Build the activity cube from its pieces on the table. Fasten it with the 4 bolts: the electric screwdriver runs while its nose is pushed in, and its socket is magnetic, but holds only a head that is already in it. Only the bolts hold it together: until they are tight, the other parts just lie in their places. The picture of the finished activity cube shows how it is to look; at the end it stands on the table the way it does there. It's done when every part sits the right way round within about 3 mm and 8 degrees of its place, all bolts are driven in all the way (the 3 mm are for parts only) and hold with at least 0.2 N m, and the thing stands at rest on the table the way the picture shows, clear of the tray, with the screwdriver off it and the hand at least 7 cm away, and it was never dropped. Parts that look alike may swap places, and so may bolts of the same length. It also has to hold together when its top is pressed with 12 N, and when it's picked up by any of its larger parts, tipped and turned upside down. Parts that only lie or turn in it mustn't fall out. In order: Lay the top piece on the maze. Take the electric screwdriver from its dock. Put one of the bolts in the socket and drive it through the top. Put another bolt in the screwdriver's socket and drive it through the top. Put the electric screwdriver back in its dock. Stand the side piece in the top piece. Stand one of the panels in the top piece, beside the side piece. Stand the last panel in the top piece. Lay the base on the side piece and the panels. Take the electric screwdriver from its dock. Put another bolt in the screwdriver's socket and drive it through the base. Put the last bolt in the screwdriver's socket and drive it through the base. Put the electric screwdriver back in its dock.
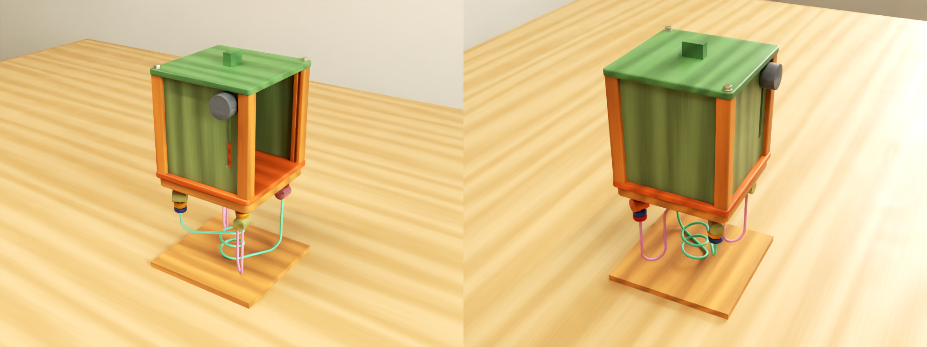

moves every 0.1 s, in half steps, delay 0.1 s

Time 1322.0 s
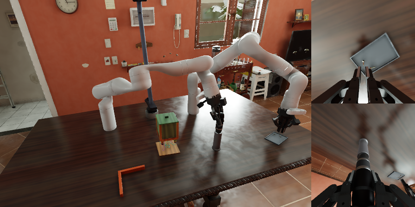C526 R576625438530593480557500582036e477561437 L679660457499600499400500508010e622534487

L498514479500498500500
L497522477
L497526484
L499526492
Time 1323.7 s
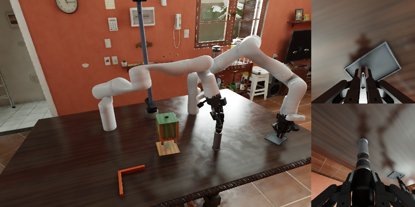C526 R576625438530593480557500582036e477561437 L675667452500600499400500507006e621537483

L482504495500500500506
hold
L493504499501500502500
hold
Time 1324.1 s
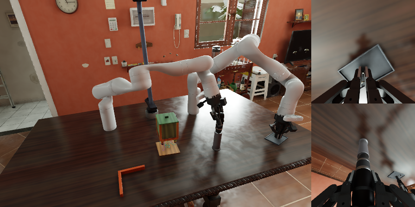C526 R576625438530593480557500582036e477561437 L672667451500600499400500507011e619536482

hold
L498504505
L498502512e497498499
L497502519
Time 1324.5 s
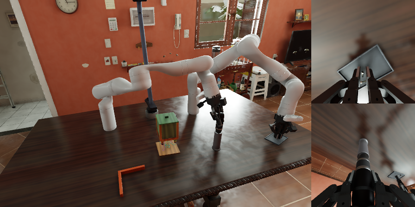C526 R576625438530593480557500582036e477561437 L672667451500600500400500507012e619536482

L501502522
L502504521
L502504521
hold
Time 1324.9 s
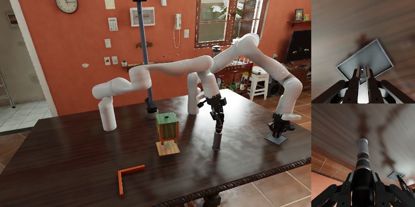C526 R576625438530593480557500582036e477561437 L672667455500600499400500507012e618535483

hold
hold
L502504504500498500496
hold
hold
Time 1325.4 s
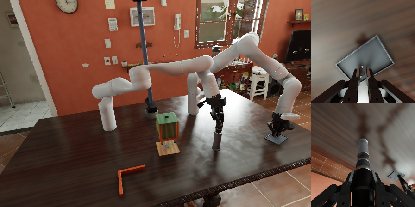C526 R576625438530593480557500582036e477561437 L672667456500600499400500507012e619535484

hold
L501504502500500500495
hold
hold
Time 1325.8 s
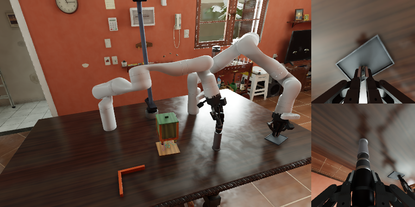C526 R576625438530593480557500582036e477561437 L672667456500600499400500507006e619534484

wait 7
L501504502501500502515
L501504502501500502503
hold
L503492501
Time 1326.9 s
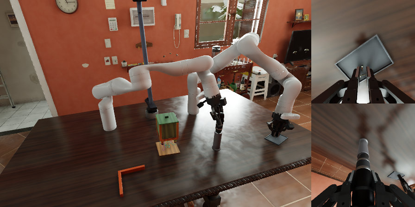C526 R576625438530593480557500582036e477561437 L671667456499600499400499507015e619535484

L498480501500500500500
L501466497
L504462498
L500476500
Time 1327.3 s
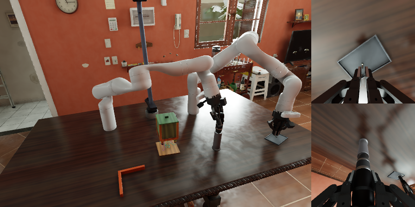C526 R576625438530593480557500582036e477561437 L672663456499600499400499507008e618533485

hold
hold
hold
hold
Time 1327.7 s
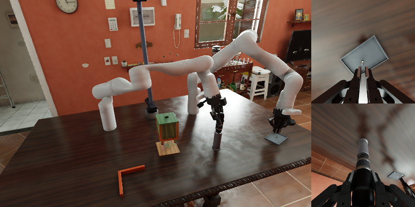C526 R576625438530593480557500582036e477561437 L672660456499600499400499507008e617531486

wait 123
L502502499
L502510495
L502520490500498500500
L498528490
L499526494
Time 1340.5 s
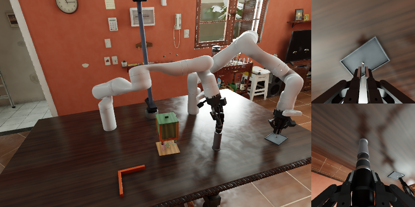C526 R576625438530593480557500582036e477561437 L672662455499600499400499506008e618533485

L499522498
L501516502
hold
hold
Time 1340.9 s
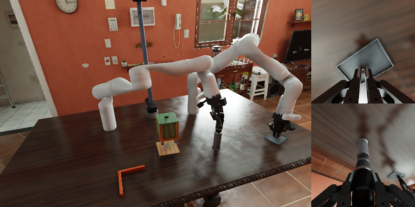C526 R576625438530593480557500582036e477561437 L672667454499600499400499506008e619535484

L500504500500500500497
hold
hold
hold
L500502500
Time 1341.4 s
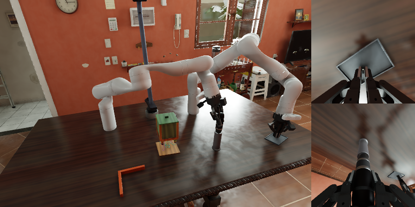C526 R576625438530593480557500582036e477561437 L672667454499600499400499506006e619535484

L500500496
L502498488
L503500486
L502504490500500500506
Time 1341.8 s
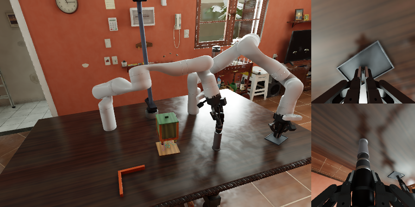C526 R576625438530593480557500582036e477561437 L672667453499600499400499506006e619536483

L502504495
L501504497
hold
hold
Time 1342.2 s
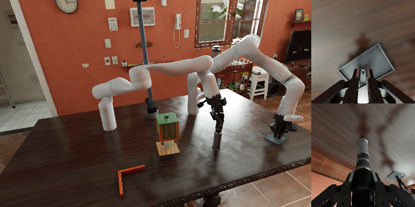C526 R576625438530593480557500582036e477561437 L672667452499600500400499506012e619537482

L501502506
L500502511
L501502517
L500504515
L500504511
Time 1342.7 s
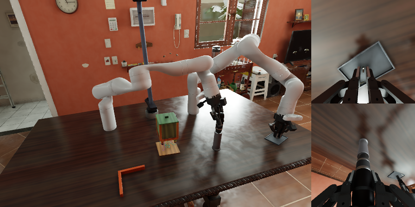C526 R576625438530593480557500582036e477561437 L672667453499600499400499506012e619536483

hold
hold
L500504504502500499496
hold
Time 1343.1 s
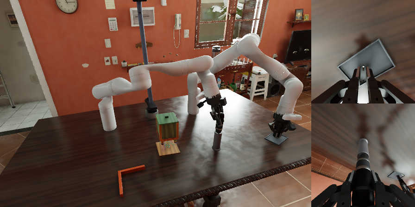C526 R576625438530593480557500582036e477561437 L673667454499600499400499506012e619535484

hold
hold
L501504502500500500495
hold
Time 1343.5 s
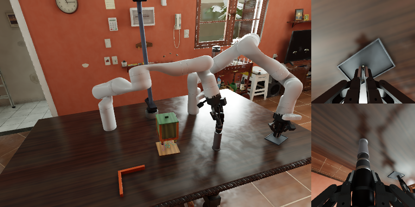C526 R576625438530593480557500582036e477561437 L672667455500600500400500506003e619535483

hold
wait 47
R500494500 L501498502
R498480501 L501484502
R498460501 L498464501
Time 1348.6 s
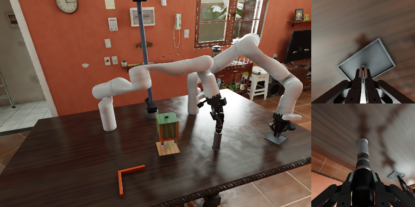C526 R576625438530593480557500582036e477561437 L672667455500600500400500506002e619535484

R501440502 L494440496498500501500
R502434504 L479436496497504503500
R501430502e507474525 L447442495492510508500e472454530
R498430501 L418452492488516512500
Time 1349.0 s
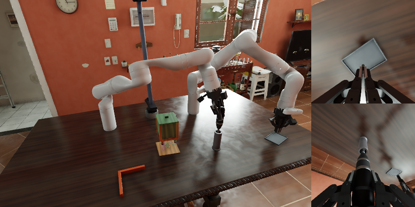C526 R576615438530593480557500582036e477555440 L671656455499600499400499507002e616529487

R497432499 L404458490485518515500
R498434501 L402458490485518515500
R500432500 L400462491485520515500
R498432501 L398462490483520516500
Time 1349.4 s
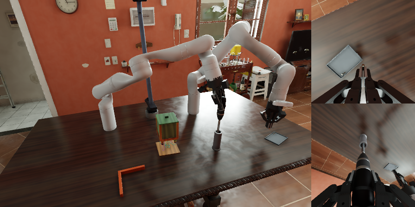C526 R575601438530593480557499582036e478550445 L652647453489599490402491520002e609518497

R488430498501502497500e498476520 L396462491483518516500e472462545
R473432492504504494500 L395462489482518514500
R448436481508508488500 L395462489481520512500
R428444475514512483500 L398462492480518513500
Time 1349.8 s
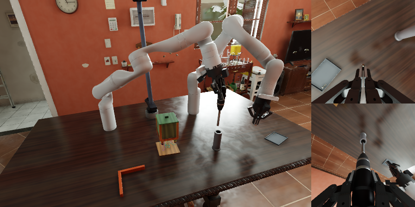C526 R574589438530593481557498582036e477544449 L633640451479596481407486533002e603510506

R414450472518514481500 L400462491480518513500
R408450475521512482500e375478424 L399460489480518513500
R406450475521512482500 L399458489479518511500
R406448475521512482500 L400460491479516511500
